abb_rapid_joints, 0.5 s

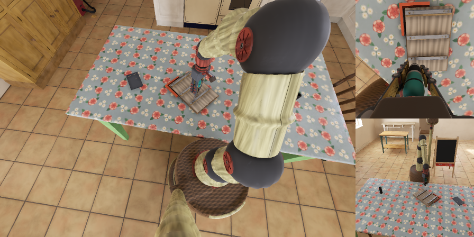R joints 13 -3 34 106 1 44 -37, 472 -95 931, 1 1 -100, 40 -92 -1, 34. Torso joints 155. Base. Camera 32 172 1623, 38 -13 -91, -31 -95 0
MoveAbsJ [12.7,-3.4,33.6,106.2,1.3,43.8,-37.3], vmax, fine, tool0;
g_MoveTo 33.6;
Set_torso [154.5];
Set_base [0.0,0.0,0.0];

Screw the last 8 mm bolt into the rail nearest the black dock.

MoveAbsJ [12.7,-3.4,33.6,106.2,1.2,43.9,-37.2], vmax, fine, tool0;
g_MoveTo 1.3;
Set_base [-0.1,-0.1,0.0];
